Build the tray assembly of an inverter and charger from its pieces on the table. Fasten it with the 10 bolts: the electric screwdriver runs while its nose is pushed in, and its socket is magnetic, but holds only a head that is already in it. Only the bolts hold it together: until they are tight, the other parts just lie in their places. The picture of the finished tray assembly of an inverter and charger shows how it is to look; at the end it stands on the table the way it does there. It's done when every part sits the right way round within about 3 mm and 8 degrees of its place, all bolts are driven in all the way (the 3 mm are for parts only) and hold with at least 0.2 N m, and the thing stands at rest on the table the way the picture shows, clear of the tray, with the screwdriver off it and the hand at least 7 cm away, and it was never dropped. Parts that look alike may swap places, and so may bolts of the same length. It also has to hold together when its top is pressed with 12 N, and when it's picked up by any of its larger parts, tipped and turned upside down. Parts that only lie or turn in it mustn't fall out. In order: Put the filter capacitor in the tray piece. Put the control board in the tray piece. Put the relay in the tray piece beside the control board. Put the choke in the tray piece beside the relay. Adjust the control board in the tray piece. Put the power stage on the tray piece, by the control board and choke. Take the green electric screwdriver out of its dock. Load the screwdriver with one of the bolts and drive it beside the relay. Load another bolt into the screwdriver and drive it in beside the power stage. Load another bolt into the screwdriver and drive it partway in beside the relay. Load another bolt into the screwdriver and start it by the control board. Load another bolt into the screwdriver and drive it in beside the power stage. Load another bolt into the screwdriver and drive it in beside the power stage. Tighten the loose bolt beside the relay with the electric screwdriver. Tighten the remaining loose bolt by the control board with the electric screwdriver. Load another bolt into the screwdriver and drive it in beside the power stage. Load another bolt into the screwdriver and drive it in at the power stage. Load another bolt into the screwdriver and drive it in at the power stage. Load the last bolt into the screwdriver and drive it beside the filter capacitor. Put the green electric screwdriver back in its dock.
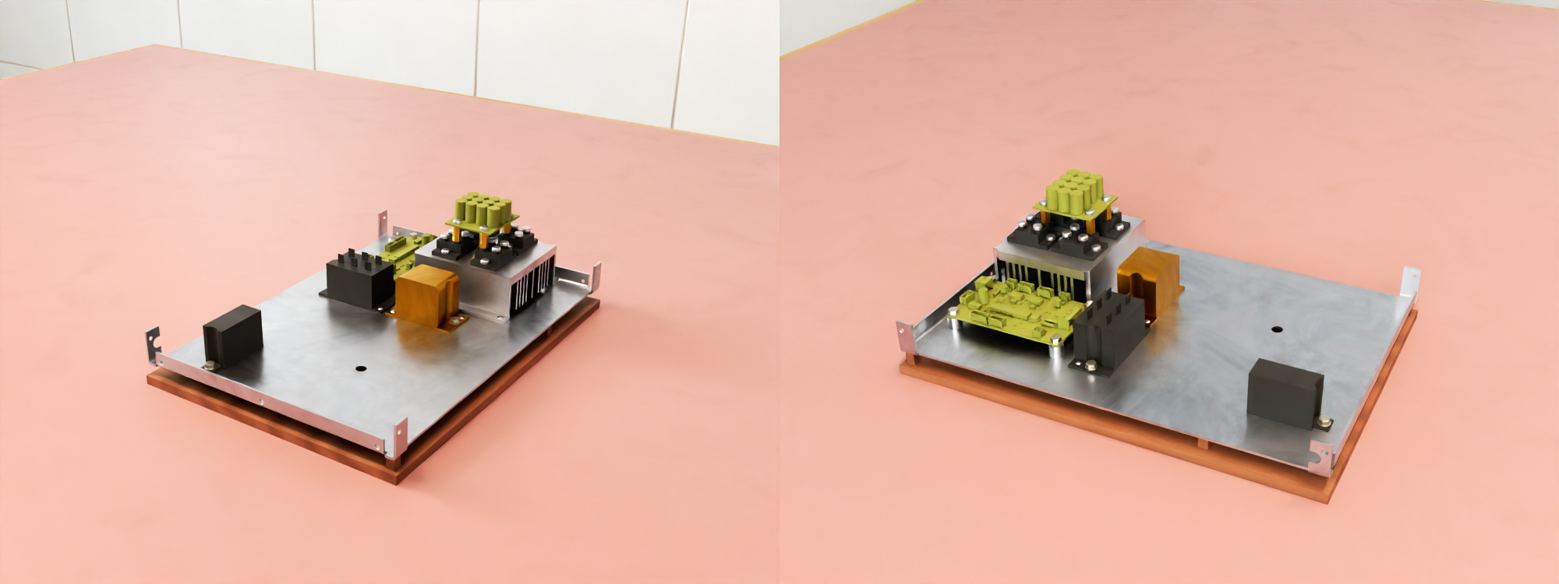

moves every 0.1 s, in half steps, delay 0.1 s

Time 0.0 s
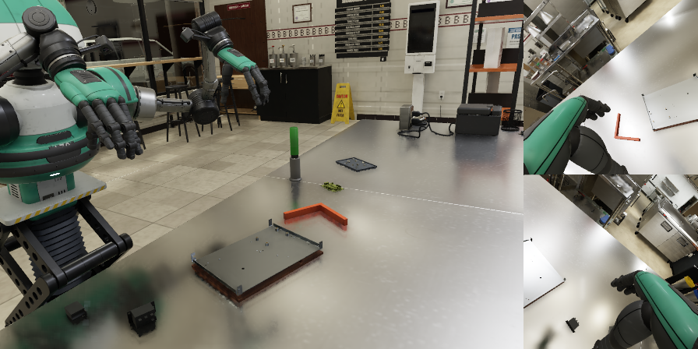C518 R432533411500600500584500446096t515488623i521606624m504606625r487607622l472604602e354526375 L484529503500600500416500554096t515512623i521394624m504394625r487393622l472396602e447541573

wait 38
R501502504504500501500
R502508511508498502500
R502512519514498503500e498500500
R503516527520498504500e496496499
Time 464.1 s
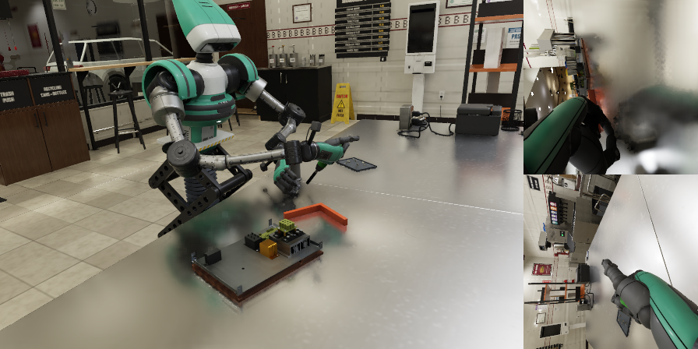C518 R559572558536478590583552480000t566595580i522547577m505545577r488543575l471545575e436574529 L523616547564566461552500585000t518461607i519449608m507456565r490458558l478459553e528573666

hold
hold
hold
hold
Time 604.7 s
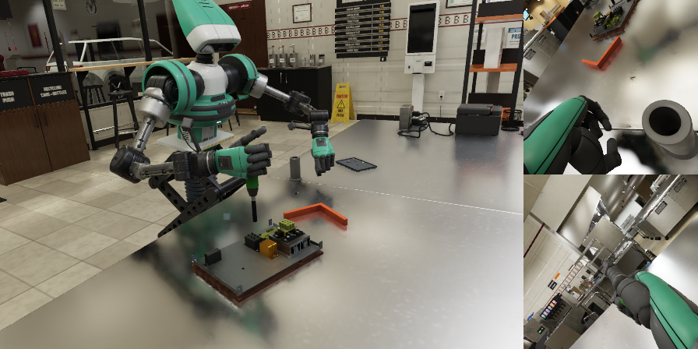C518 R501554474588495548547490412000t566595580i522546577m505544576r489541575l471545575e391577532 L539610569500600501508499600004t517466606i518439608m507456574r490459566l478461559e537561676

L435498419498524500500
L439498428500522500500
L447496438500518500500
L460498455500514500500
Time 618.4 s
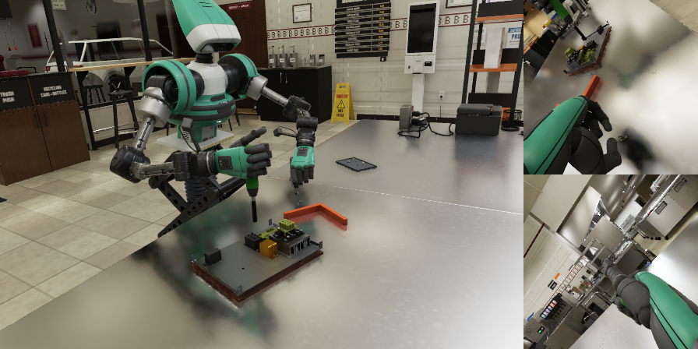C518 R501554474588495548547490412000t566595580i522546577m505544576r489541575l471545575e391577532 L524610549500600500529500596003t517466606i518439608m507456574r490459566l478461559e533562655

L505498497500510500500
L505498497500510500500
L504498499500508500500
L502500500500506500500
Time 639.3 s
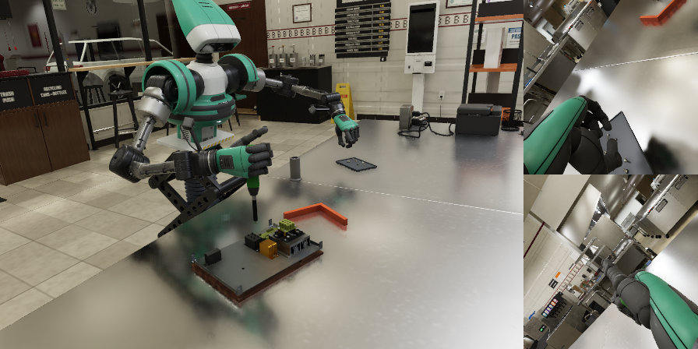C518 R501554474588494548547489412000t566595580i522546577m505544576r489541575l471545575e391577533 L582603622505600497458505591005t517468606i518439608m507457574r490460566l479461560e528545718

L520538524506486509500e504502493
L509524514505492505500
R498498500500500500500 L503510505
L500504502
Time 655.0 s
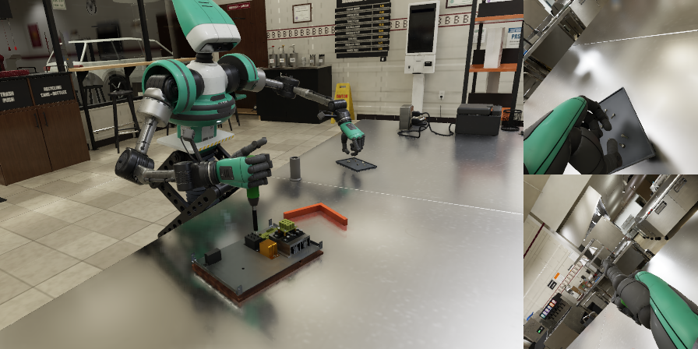C518 R501561474588494548547489413000t566595580i522546577m505544576r489541575l471545575e394580536 L585609626500600500452500588005t517468606i518439608m507457574r490460566l479461560e529545716

R500504500
R500502502e496500499
R500502502
R500504500
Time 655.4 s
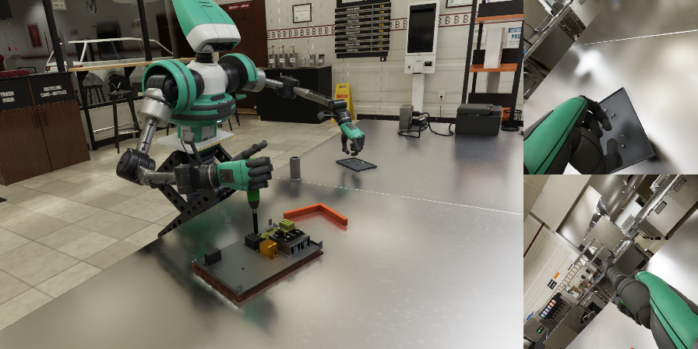C518 R502562474588494548547489413000t566595580i522546577m505544576r489541575l471545575e394581536 L585609626500600500452500588005t517468606i518439608m507457574r490460566l479461560e529545716

R500502500
R500502500
R500502500
R500504500
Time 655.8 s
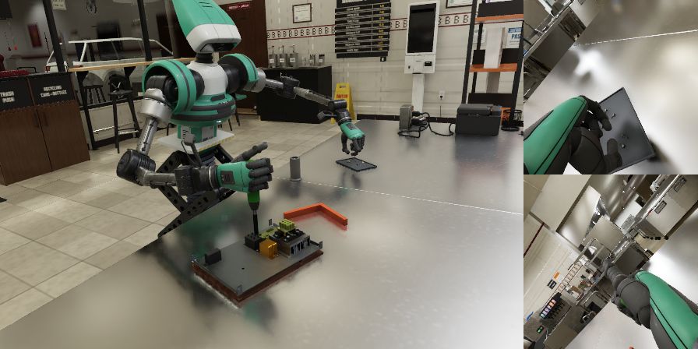C518 R502563474588494548547489413000t566595580i522546577m505544576r489541575l471545575e394581536 L585609626500600500452500588005t517468606i518439608m507457574r490460566l479461560e529545717

hold
R500502502
R500502502
R500504502
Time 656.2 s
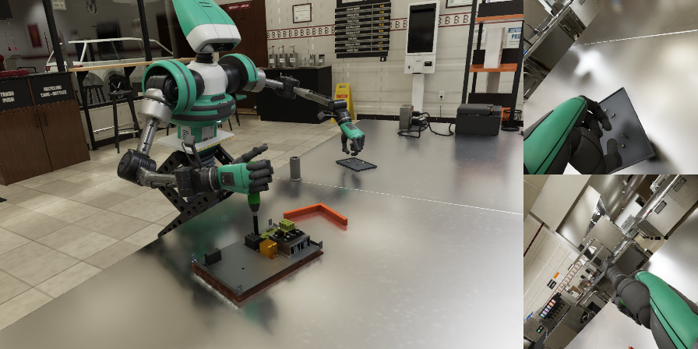C518 R502564474588494548547489413000t566595580i522546577m505544576r489541575l471545575e395582536 L585609626500600500452500588005t517468606i518439608m507457574r490460566l479461560e529545716

R500498500
hold
hold
hold
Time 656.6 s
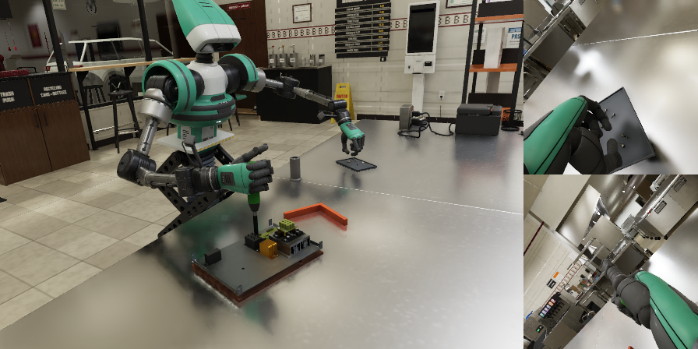C518 R502564474588495548547489413000t566595580i522546577m505544576r489541575l471545575e394581536 L585609626500600500452500588005t517468606i518439608m507457574r490460566l479461560e529545716

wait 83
R498494500
R500492502
hold
hold
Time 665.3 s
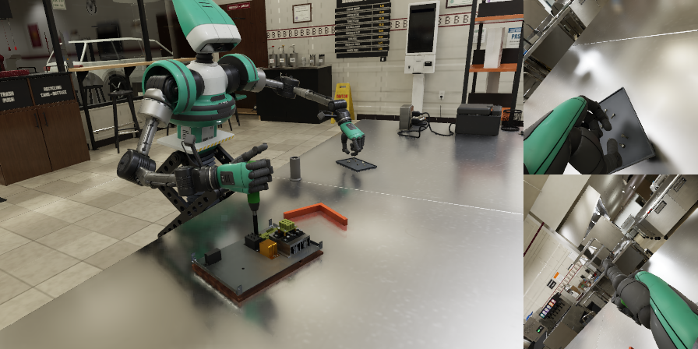C518 R502563474588494548547489413000t566595580i522546577m505544576r489541575l471545575e394581536 L585609626500600500452500588005t517468606i518439608m507457574r490460566l479461560e529545716

R498498502
hold
R498500500
R500502500
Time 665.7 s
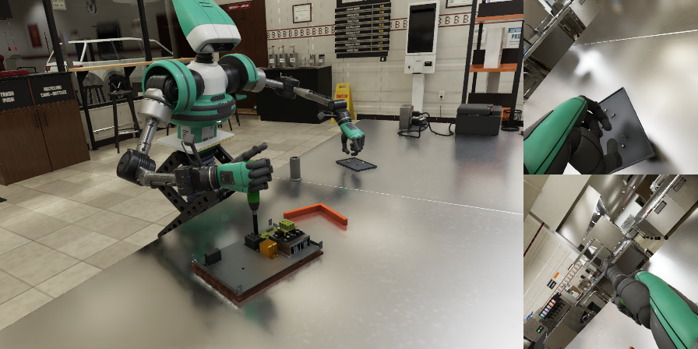C518 R501563474588494548547489413000t566595580i522546577m505544576r489541575l471545575e394581536 L585609626500600500452500588005t517468606i518439608m507457574r490460566l479461560e529545716

R500504500
R500504502
R500502502
R500498500
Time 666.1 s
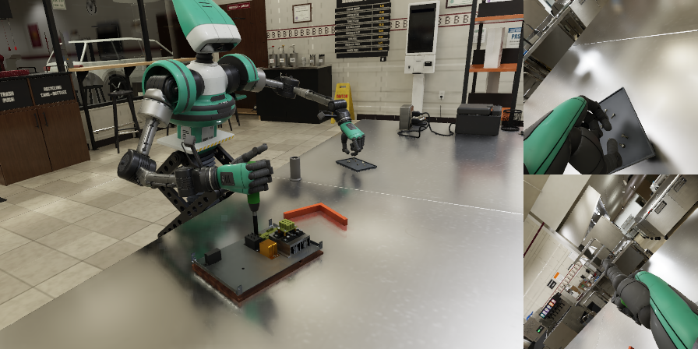C518 R502564474588494548547489413000t566595580i522546577m505544576r489541575l471545575e394582537 L585609626500600500452500588005t517468606i518439608m507457574r490460566l479461560e529545716

hold
hold
hold
hold
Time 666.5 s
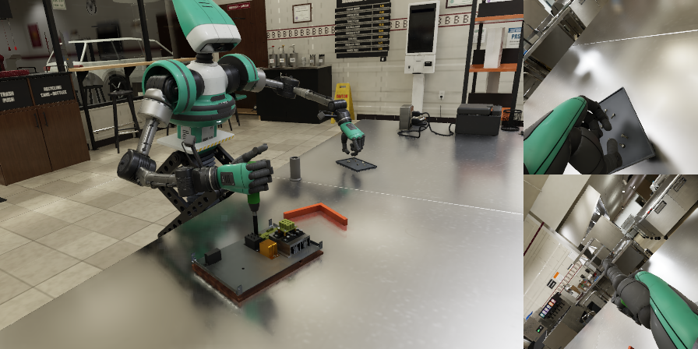C518 R502564474588494548547489413000t566595580i522546577m505544576r489541575l471545575e394582536 L585609626500600500452500588005t517468606i518439608m507457574r490460566l479461560e529545716

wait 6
R498496502
R498494502
R500494502498500500500
hold
R502498500
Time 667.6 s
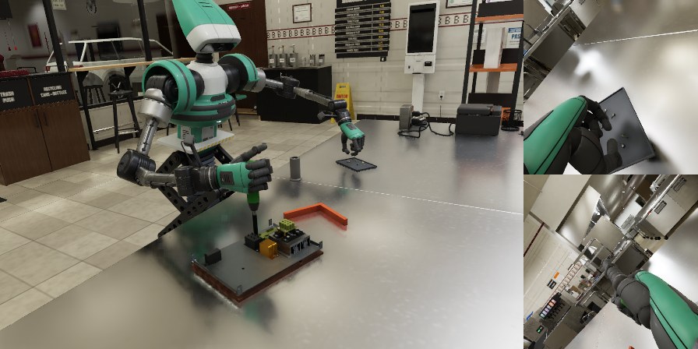C518 R501563474588494548547489413000t566595580i522546577m505544576r489541575l471545575e394582537 L585609626500600500452500588005t517468606i518439608m507457574r490460566l479461560e529545717

hold
R500500502
R500502502
R500504502
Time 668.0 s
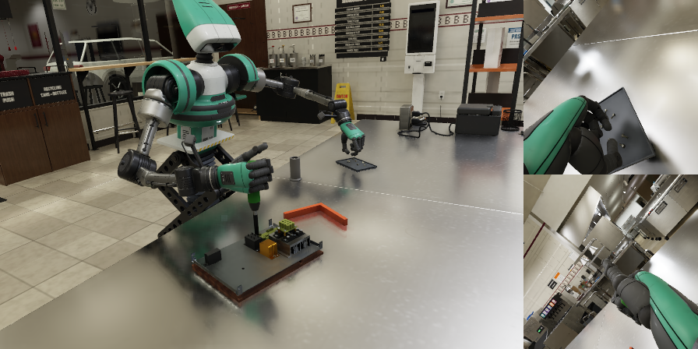C518 R502564474588494548547489413000t566595580i522546577m505544576r489541575l471545575e395582537 L585609626500600500452500588005t517468606i518439608m507457574r490460566l479461560e529545716

R500504500
R500504500
R500498500
hold
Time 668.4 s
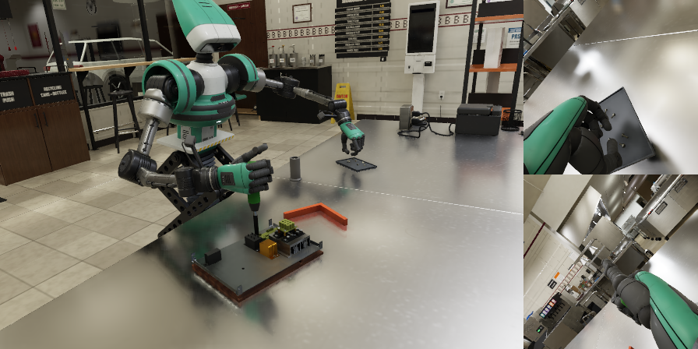C518 R502564475588495548547488413000t566595580i522546577m505544576r489541575l471545575e395582537 L585609626500600500452500588005t517468606i518439608m507457574r490460566l479461560e529545717

hold
hold
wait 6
R500496500
R500492500500500500500
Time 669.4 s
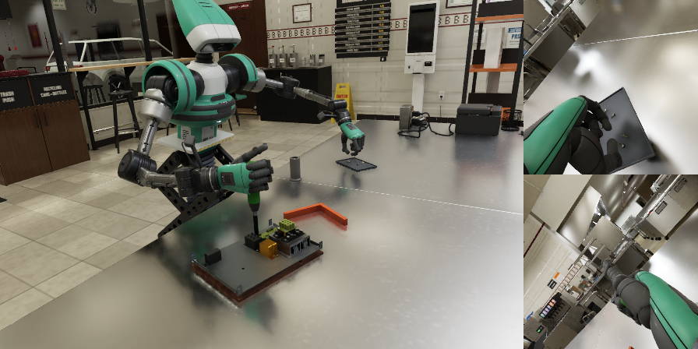C518 R502564474588494548547489413000t566595580i522546577m505544576r489541575l471545575e395582537 L585609626500600500452500588005t517468606i518439608m507457574r490460566l479461560e529545716

hold
R498494502
hold
R500498502
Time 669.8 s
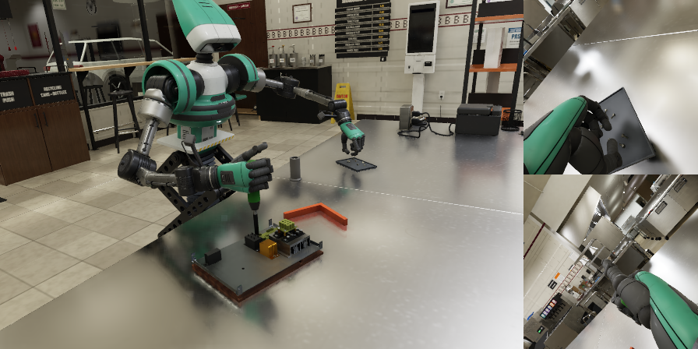C518 R502563474588494548547489413000t566595580i522546577m505544576r489541575l471545575e394582537 L585609626500600500452500588005t517468606i518439608m507457574r490460566l479461560e529545716

R500500502
R500502500
R498504500
hold
R500504502
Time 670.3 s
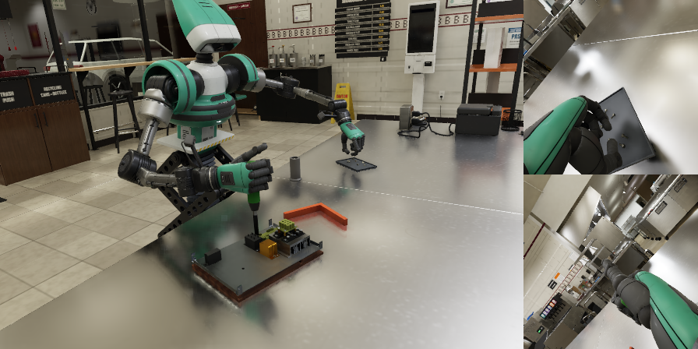C518 R501564474588494548547489413000t566595580i522546577m505544576r489541575l471545575e395582537 L585609626500600500452500588005t517468606i518439608m507457574r490460566l479461560e529545716

R500504502
R500498500
hold
hold
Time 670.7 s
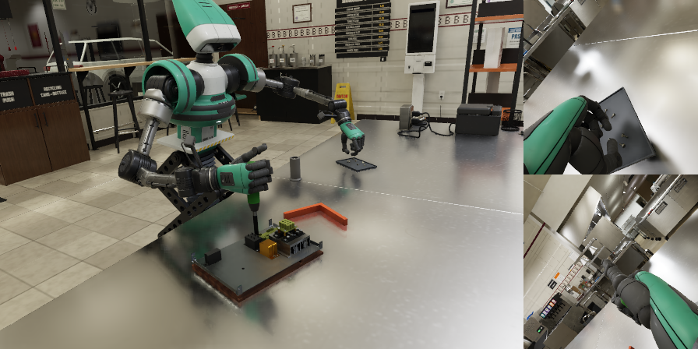C518 R502564475588494548547489413000t566595580i522546577m505544576r489541575l471545575e395582537 L585609626500600500452500588005t517468606i518439608m507457574r490460566l479461560e529545717

hold
hold
hold
hold
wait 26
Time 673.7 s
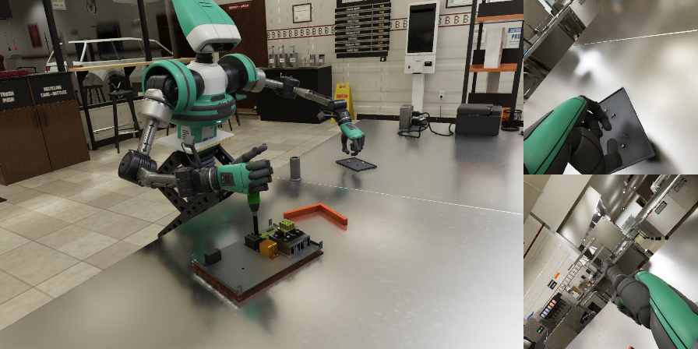C518 R502564474588494548547489413000t566595580i522546577m505544576r489541575l471545575e395582537 L585609626500600500452500588005t517468606i518439608m507457574r490460566l479461560e529545716

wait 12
R500502502
R501506504
R501510504
R504512503
R502512498
R502510498
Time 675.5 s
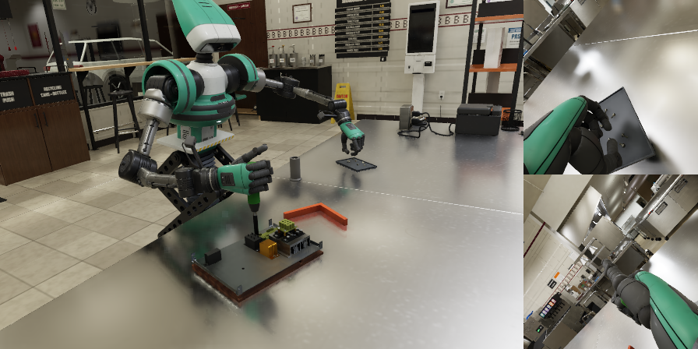C518 R502565475588495548547488413000t566595580i522546577m505544576r489541575l471545575e395582537 L585609626500600500452500588005t517468606i518439608m507457574r490460566l479461560e529545716

R500510500
hold
hold
hold
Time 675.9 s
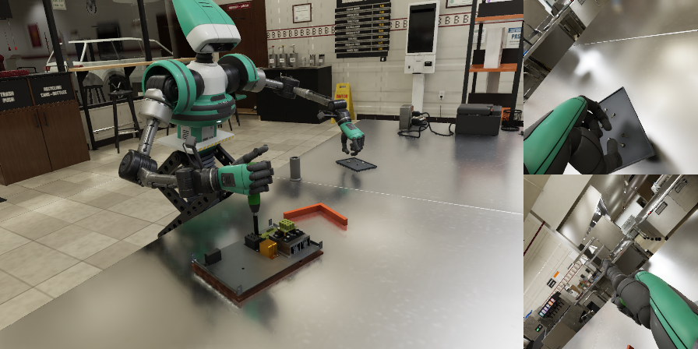C518 R502565475588496548547488413000t566595580i522546577m505544576r489541575l471545575e395582537 L585609626500600500452500588005t517468606i518439608m507457574r490460566l479461560e529545716

hold
hold
hold
hold
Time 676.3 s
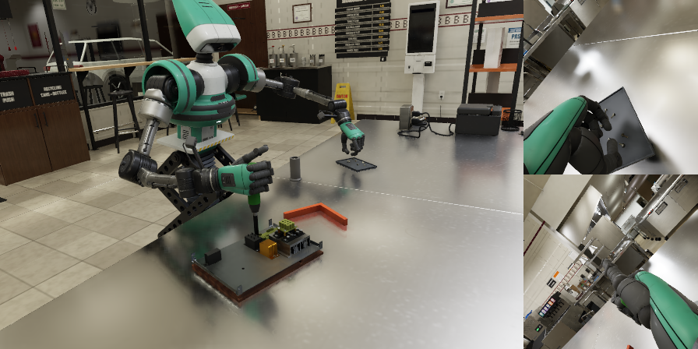C518 R502565475588495548547488413000t566595580i522546577m505544576r489541575l471545575e395582537 L585609626500600500452500588005t517468606i518439608m507457574r490460566l479461560e529545716

hold
hold
hold
hold
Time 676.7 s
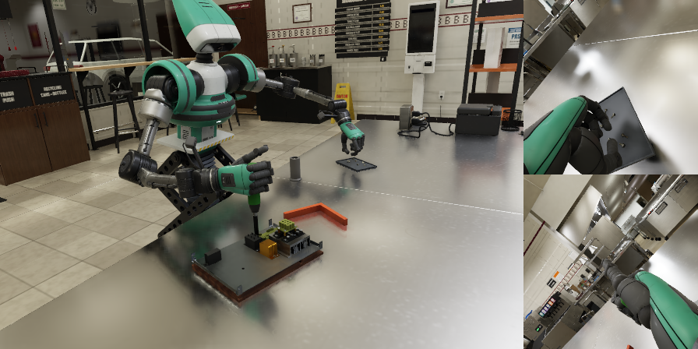C518 R502565475588495548547488413000t566595580i522546577m505544576r489541575l471545575e395582537 L585609626500600500452500588005t517468606i518439608m507457574r490460566l479461560e529545716

hold
R500506498
R500502498
R498498498
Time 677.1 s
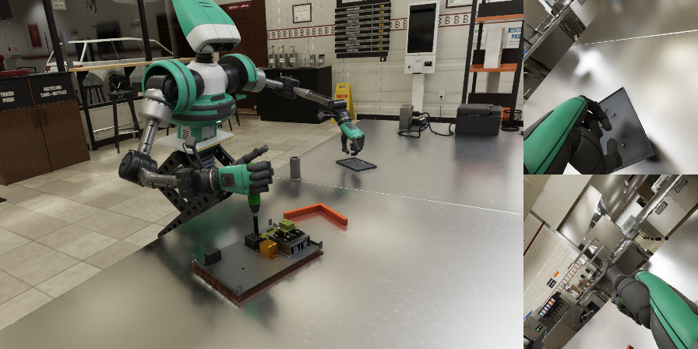C518 R502565475588495548547488413000t566595580i522546577m505544576r489541575l471545575e395582537 L585609626500600500452500588005t517468606i518439608m507457574r490460566l479461560e529545716

R498498498
R496498497
hold
hold
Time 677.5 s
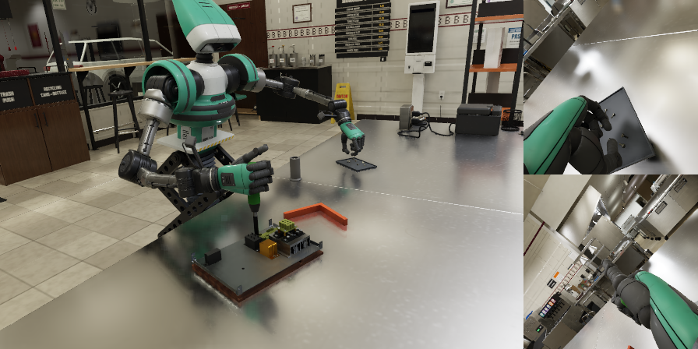C518 R502565474588494548547489413000t566595580i522546577m505544576r489541575l471545575e395582537 L585609626500600500452500588005t517468606i518439608m507457574r490460566l479461560e529545717

hold
hold
hold
hold
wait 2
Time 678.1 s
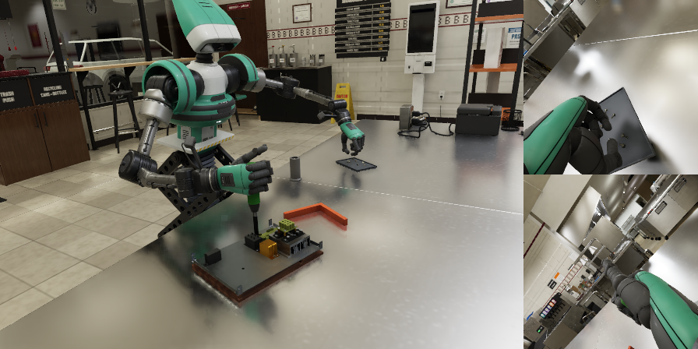C518 R502565474588494548547489413000t566595580i522546577m505544576r489541575l471545575e395582537 L585609626500600500452500588005t517468606i518439608m507457574r490460566l479461560e529545717

hold
hold
hold
hold
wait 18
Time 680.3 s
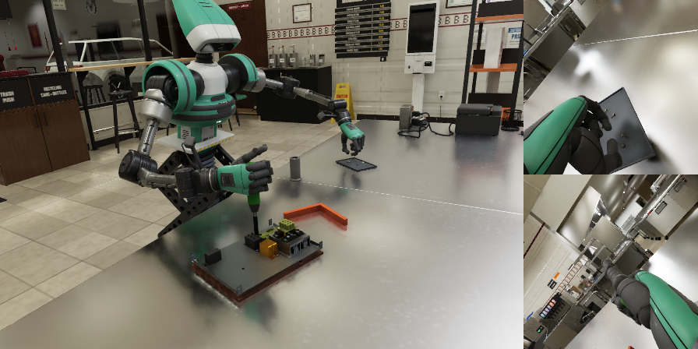C518 R502565475588494548547489413000t566595580i522546577m505544576r489541575l471545575e395582537 L585609626500600500452500588005t517468606i518439608m507457574r490460566l479461560e529545716

hold
hold
hold
hold
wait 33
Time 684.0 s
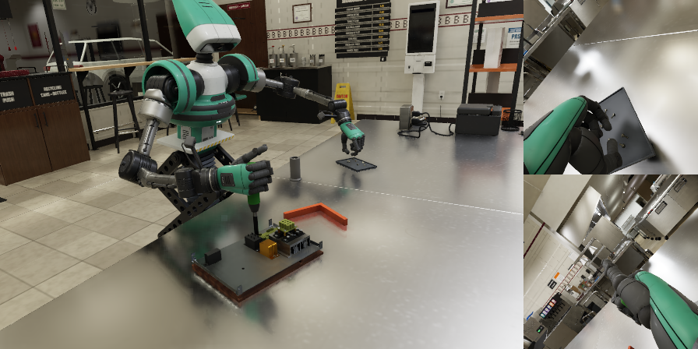C518 R502565475588494548547489413000t566595580i522546577m505544576r489541575l471545575e395582537 L585609626500600500452500588005t517468606i518439608m507457574r490460566l479461560e529545716

hold
hold
hold
hold
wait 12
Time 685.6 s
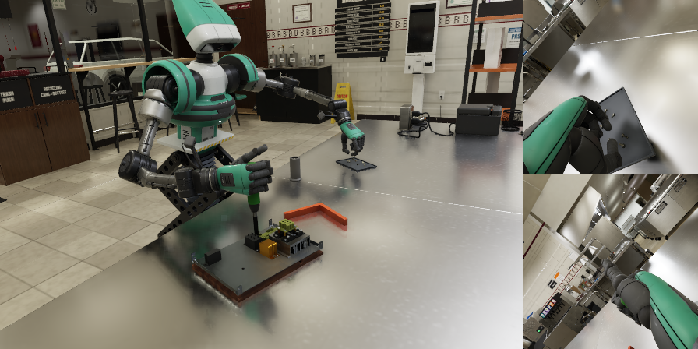C518 R502565475588494548547489413000t566595580i522546577m505544576r489541575l471545575e395582537 L585609626500600500452500588005t517468606i518439608m507457574r490460566l479461560e529545716

hold
hold
hold
hold
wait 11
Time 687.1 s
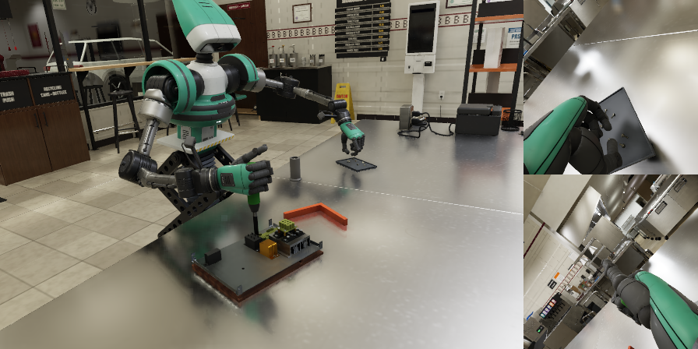C518 R502565475588494548547489413000t566595580i522546577m505544576r489541575l471545575e395582537 L585609626500600500452500588005t517468606i518439608m507457574r490460566l479461560e529545716

hold
hold
hold
hold
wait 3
